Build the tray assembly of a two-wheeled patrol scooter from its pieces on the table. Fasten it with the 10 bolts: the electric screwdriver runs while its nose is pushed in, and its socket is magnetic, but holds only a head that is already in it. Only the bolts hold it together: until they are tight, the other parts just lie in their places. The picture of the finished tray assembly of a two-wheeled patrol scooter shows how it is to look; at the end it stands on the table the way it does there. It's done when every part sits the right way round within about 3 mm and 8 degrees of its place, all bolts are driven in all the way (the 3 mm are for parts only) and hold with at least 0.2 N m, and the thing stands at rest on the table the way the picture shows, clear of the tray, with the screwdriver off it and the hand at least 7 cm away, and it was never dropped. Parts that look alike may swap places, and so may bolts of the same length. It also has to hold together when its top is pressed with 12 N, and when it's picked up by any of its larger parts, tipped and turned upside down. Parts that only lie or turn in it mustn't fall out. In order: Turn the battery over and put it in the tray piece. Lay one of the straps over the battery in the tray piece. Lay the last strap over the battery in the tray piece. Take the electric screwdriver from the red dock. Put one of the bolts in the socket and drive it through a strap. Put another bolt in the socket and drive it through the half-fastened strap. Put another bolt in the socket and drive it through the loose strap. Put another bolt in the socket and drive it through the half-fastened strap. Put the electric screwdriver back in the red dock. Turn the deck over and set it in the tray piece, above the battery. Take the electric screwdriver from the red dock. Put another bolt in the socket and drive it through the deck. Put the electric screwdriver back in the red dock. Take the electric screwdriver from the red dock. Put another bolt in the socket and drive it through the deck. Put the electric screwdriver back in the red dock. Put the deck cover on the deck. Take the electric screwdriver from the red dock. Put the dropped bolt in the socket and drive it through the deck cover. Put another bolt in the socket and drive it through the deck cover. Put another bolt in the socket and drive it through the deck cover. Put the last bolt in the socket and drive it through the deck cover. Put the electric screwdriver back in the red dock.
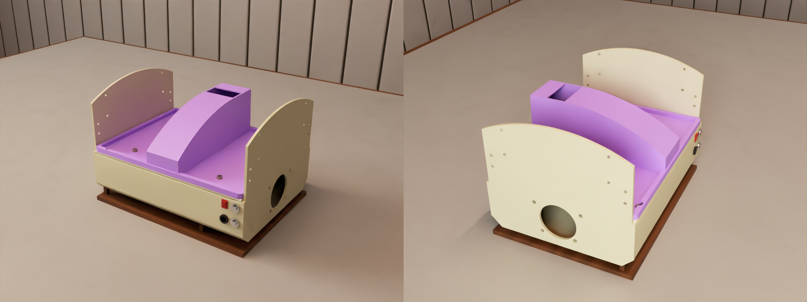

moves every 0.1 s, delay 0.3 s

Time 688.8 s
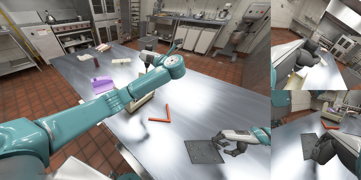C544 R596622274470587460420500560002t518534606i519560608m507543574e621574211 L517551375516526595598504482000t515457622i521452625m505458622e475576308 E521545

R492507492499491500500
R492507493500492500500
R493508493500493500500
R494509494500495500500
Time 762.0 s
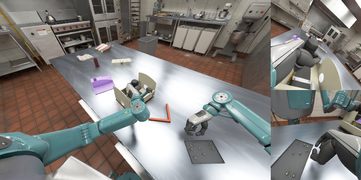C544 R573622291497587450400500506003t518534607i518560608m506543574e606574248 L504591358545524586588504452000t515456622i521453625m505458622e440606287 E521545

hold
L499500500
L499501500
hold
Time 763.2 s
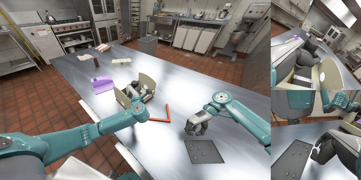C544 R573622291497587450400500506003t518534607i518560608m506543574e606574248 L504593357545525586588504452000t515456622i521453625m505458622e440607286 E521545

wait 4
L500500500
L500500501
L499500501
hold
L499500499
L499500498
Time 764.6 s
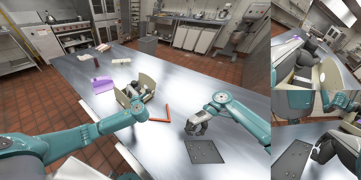C544 R573622291497587450400500506003t518534607i518560608m506543574e606574248 L504593358545525586588504452000t515456622i521453625m505458622e439607286 E521545

L502500501
L501500502
hold
L499500502
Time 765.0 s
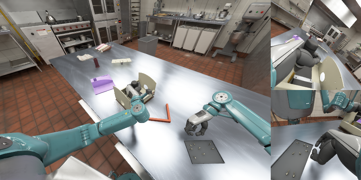C544 R573622291497587450400500506003t518534607i518560608m506543574e606574248 L504593357545525586588504452000t515456622i521453625m505458622e440607286 E521545

L498499502
L498499501i496534476
L498500499
L498500498
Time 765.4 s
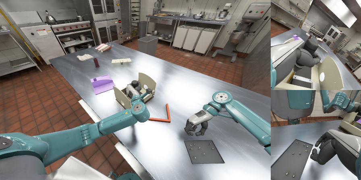C544 R573622291497587450400500506003t518534607i518560608m506543574e606574248 L504593358545525586588504452000t515456622i521453625m505458622e440607286 E521545

hold
L499499501
L499500502
hold
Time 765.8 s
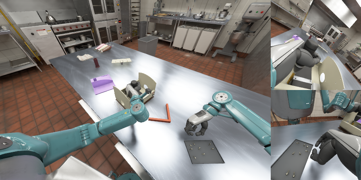C544 R573622291497587450400500506003t518534607i518560608m506543574e606574248 L503593358545525586588504452000t515456622i521453625m505458622e439607286 E521545

L500500501
hold
hold
hold
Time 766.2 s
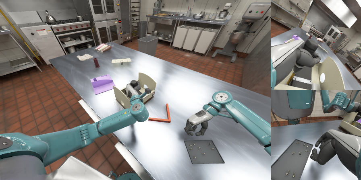C544 R573622291497587450400500506003t518534607i518560608m506543574e606574248 L503593358545525586588504452000t515456622i521453625m505458622e439607286 E521545

hold
Le555528412
hold
hold
hold
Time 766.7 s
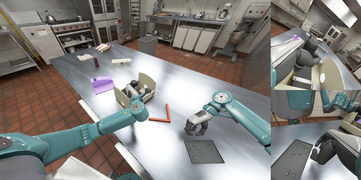C544 R573622291497587450400500506003t518534607i518560608m506543574e606574248 L503593358545525586588504452000t515456622i521453625m505458622e439607286 E521545

hold
hold
hold
L500502500
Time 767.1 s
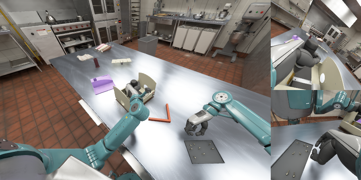C544 R573622291497587450400500506003t518534607i518560608m506543574e606574248 L503592359546525585588504452000t515456622i521453625m505458622e454613264 E521545

hold
hold
hold
hold
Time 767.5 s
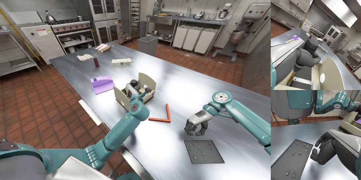C544 R573622291497587450400500506003t518534607i518560608m506543574e606574248 L503592359545525585588504452000t515456622i521453625m505458622e454613264 E521545

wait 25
L501502500
L503501500
L503500499
hold
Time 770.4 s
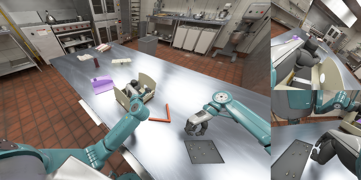C544 R573622291497587450400500506003t518534607i518560608m506543574e606574248 L503592359545525586588504452000t515456622i521453625m505458622e454613264 E521545

L500500498
L500500498
hold
L501500499
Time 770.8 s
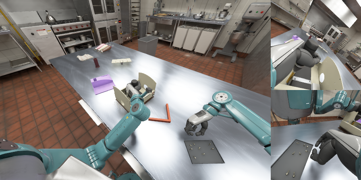C544 R573622291497587450400500506003t518534607i518560608m506543574e606574248 L504592358545525586588504452000t515456622i521453625m505458622e454613264 E521545

L502499499
L503499500
L502500501
L501500502
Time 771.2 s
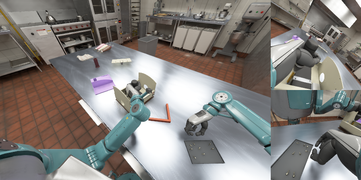C544 R573622291497587450400500506003t518534607i518560608m506543574e606574248 L504591358545525586588505452000t515456622i521453625m505458622e454613264 E521545

L500499502500500500500
L499499502
L498500501
L497500500
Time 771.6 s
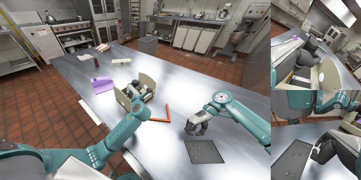C544 R573622291497587450400500506003t518534607i518560608m506543574e606574248 L505591358545525586588505452000t515456622i521453625m505458622e455613264 E521545

L497500499
L498499498
L501500497
L504500497
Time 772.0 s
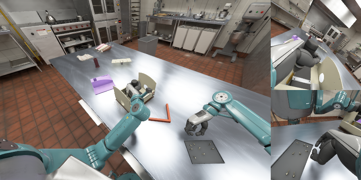C544 R573622291497587450400500506003t518534607i518560608m506543574e606574248 L504592358546524586588505452000t515456622i521453625m505458622e454613264 E521545

L504500498
L502500499
hold
hold
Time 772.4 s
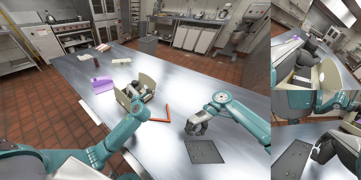C544 R573622291497587450400500506003t518534607i518560608m506543574e606574248 L505592357545524586588505452000t515456622i521453625m505458622e454613263 E521545

hold
hold
hold
Le515500483
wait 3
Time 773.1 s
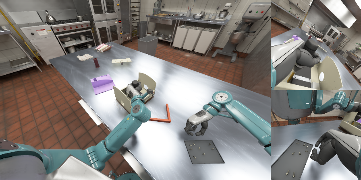C544 R573622291497587450400500506003t518534607i518560608m506543574e606574248 L505592357546524586588505452000t515456622i521453625m505458622e454613263 E521545

hold
hold
hold
hold
